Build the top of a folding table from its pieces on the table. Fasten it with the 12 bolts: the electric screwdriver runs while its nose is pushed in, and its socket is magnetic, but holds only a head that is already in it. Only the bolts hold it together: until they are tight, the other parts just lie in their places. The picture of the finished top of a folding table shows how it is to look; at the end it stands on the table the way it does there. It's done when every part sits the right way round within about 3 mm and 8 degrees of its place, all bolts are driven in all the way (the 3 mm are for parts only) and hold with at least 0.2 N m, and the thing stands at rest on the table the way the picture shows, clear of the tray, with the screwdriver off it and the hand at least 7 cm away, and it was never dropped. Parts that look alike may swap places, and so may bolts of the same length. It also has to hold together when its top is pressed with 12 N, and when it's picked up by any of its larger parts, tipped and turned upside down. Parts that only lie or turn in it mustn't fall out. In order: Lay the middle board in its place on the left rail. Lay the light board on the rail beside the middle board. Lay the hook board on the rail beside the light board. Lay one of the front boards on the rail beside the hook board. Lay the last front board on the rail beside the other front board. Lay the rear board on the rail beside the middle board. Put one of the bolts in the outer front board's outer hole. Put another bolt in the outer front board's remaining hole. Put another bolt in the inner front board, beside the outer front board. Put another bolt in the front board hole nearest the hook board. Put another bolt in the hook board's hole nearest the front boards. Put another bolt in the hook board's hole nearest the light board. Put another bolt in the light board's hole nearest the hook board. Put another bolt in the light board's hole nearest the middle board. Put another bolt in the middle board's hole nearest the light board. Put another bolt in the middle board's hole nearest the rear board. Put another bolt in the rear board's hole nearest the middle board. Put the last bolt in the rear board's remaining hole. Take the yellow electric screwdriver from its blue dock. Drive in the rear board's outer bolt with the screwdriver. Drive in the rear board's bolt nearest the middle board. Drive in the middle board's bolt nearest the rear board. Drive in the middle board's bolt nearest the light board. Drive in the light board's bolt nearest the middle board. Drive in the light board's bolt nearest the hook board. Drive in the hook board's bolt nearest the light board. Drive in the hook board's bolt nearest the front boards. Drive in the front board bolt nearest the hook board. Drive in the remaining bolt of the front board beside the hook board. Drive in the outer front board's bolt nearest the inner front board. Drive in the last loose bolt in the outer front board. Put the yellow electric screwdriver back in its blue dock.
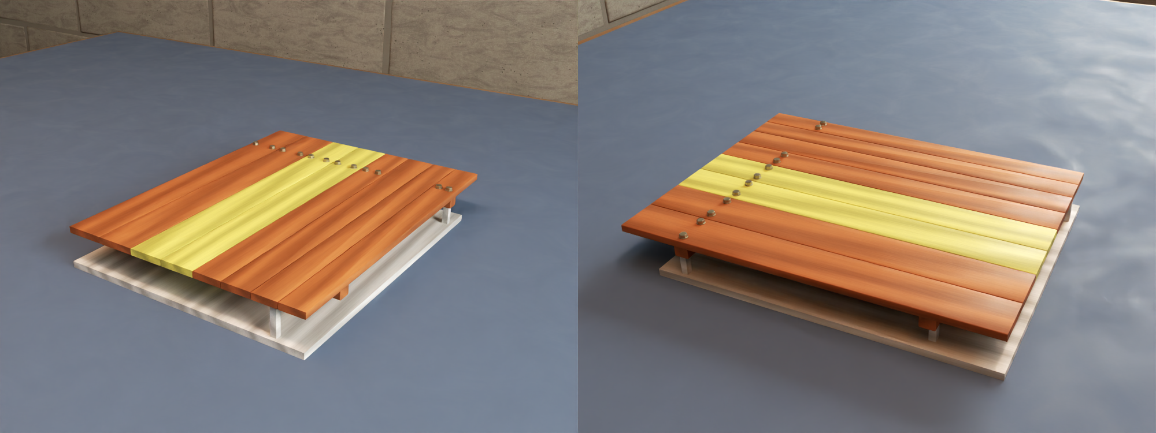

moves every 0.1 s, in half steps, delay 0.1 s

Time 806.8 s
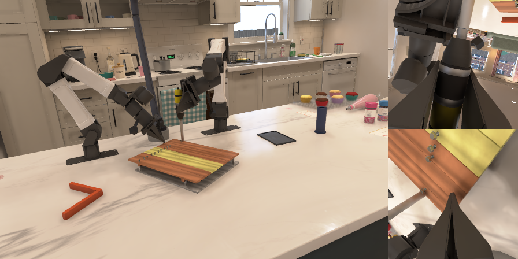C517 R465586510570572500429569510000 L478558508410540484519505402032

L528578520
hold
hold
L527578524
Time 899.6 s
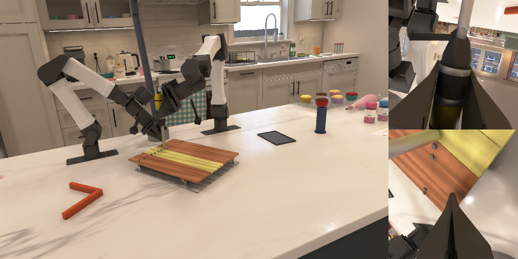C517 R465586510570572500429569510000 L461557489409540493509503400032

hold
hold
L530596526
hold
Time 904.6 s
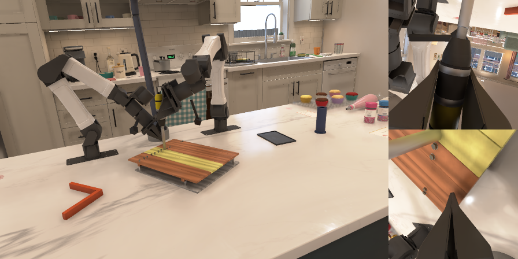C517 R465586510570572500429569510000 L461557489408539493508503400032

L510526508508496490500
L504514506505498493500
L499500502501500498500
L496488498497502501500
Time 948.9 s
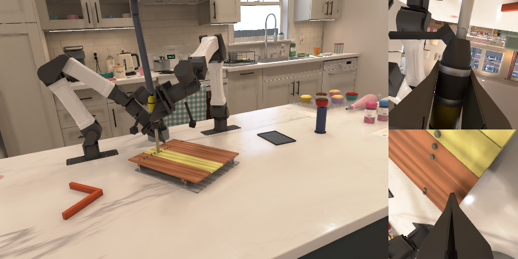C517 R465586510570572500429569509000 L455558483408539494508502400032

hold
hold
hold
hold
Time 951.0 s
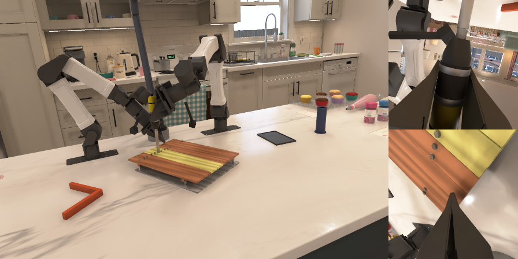C517 R465586510570572500429569509000 L455558483408539494508502400032

L524572521524492480500
L519558517520492482500
L517544511516494487500
L515530506511494489500
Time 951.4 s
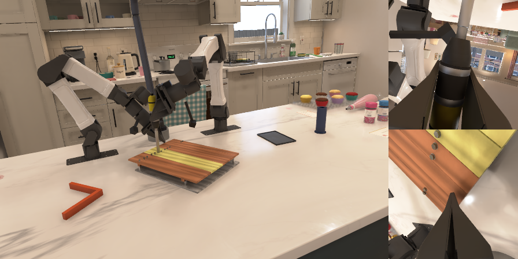C517 R465586510570572500429570509000 L455557483408539494507502400032

L507514503507498494500
L505500498502498496500
L499486497497500501500
L499470493491502505500
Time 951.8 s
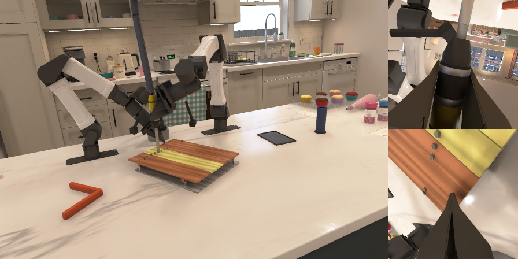C517 R465586510570572500429570509000 L455556483408538494507501400032

L492454492485504509500
L488440493482506512500
L486426492479508515500
L487418490475508518500
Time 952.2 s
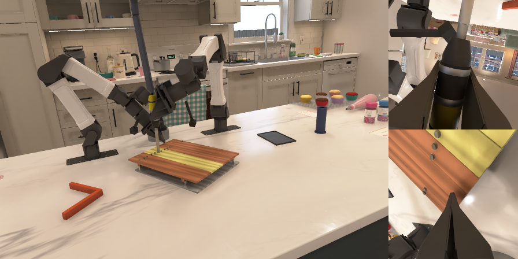C517 R465586510570572500429570509000 L456556482408537493508501400032

L483414493473510519500
L483412493
hold
hold
hold
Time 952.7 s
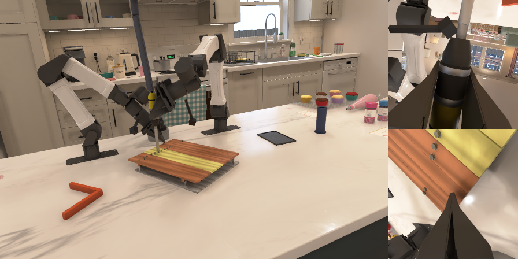C517 R465586510570572500429570509000 L455553482407536493507499400032

hold
hold
hold
hold
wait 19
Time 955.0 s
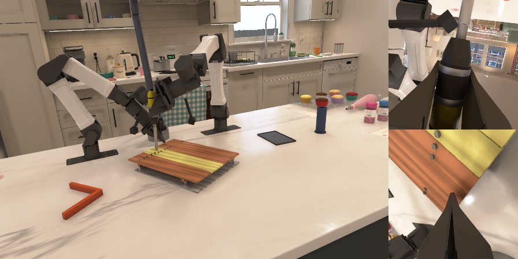C517 R465586510570572500429570509000 L455552482407535493507498400032

hold
hold
hold
hold
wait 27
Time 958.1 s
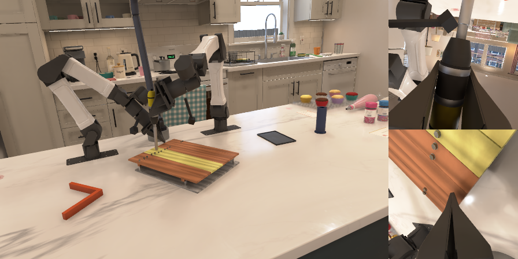C517 R465586510570572500429570509000 L455552482407535493507498400032

hold
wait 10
L487438495
L484442491482508512500
L483448489487506510500
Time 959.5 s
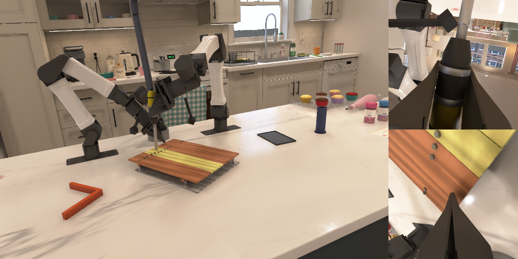C517 R465586510570572500429569509000 L455552482407535493507498400032

L482460486493502506500
L481476488499502502500
L483486489501502503500
L488490488498502504500
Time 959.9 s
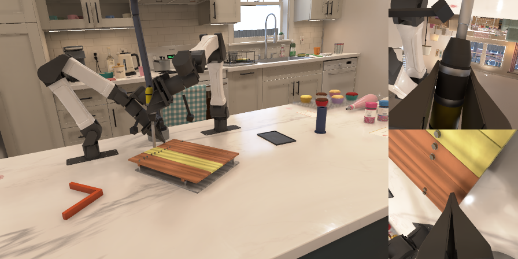C517 R465586510570572500429570509000 L453549480407536492507498400032

L490486492496502505500
L490480494
hold
L492470494
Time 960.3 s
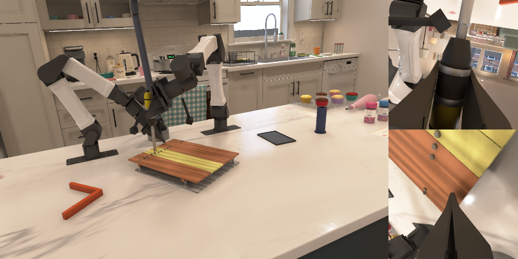C517 R465586510570572500429570509000 L453553479408538493508503400032

hold
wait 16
L491474496
L493476497
L491482496
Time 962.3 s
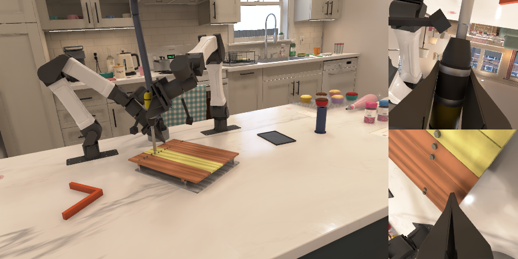C517 R465586510570572500429570509000 L453553479408538493508502400032

L487490499493504506500
L494496498497500503500
L498502499500500500500
L498506499501498498500
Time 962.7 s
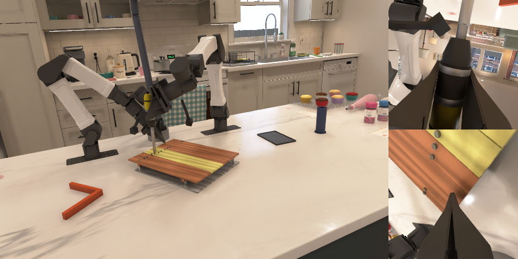C517 R465586510570572500429570509000 L452554479408538493508502400032

L497508497
L500508494
L507508494503500499500
L507506499
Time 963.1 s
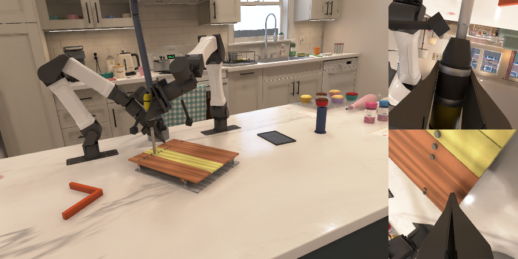C517 R465586510570572500429570509000 L453554478408539493509502400032

L508502501
L508500501501498498500
L507502503
L505502504
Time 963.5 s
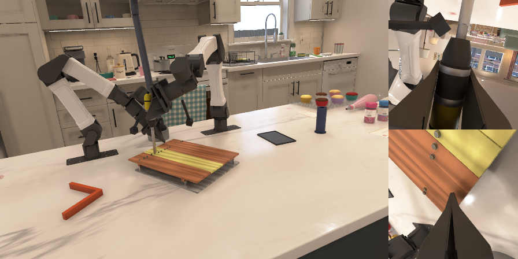C517 R465586510570572500429570509000 L453554479408538493508502400032

L500504504
L499506502
L496508498
L496510498
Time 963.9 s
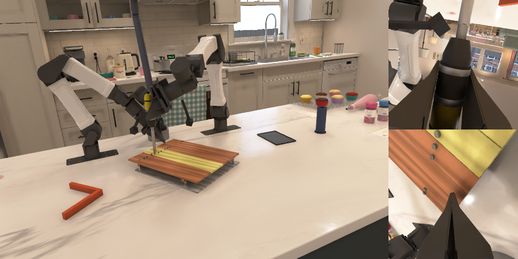C517 R465586510570572500429570509000 L452554479408538493509503400032

L499510497502500496500
L503508497503500497500
L505508498
L506514502503498497500
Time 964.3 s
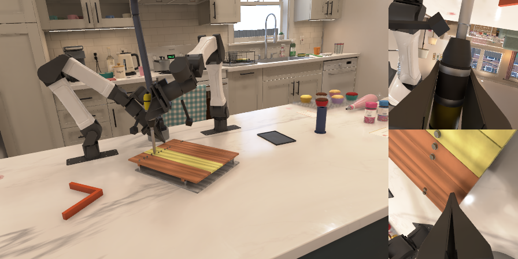C517 R465586510570572500429570509000 L453554478408539493509503400032

L508522506507498494500
L510530508509496493500
L511534509513496490500
L514536508
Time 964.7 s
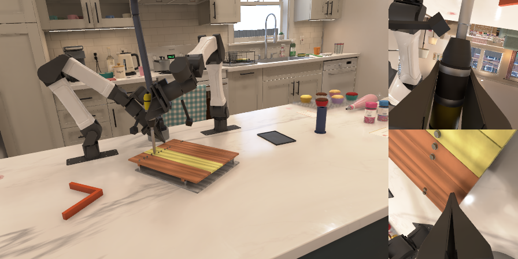C517 R465586510570572500429569509000 L453554479408539493509502400032

hold
hold
hold
hold
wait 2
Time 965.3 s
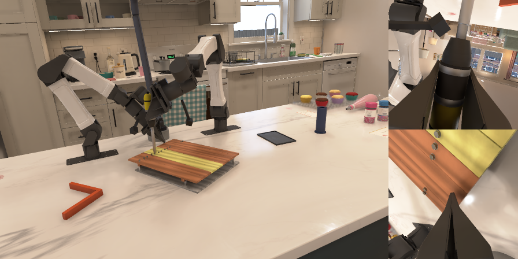C517 R465586510570572500429570509000 L453554479408539493508503400032

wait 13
L510532506510496491500
L507526503508498492500
L507514499503498497500
L502500494500498500500
L495492496497500503500
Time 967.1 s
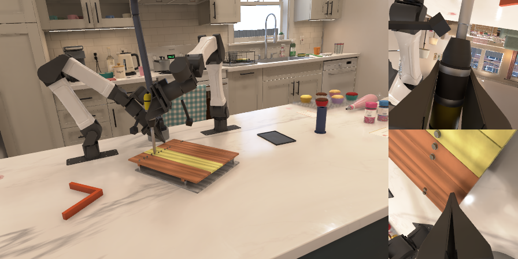C517 R465586510570572500429570509000 L453554479408538493508502400032

L493488491496500505500
L491486490
L490484492494502504500
L492480492
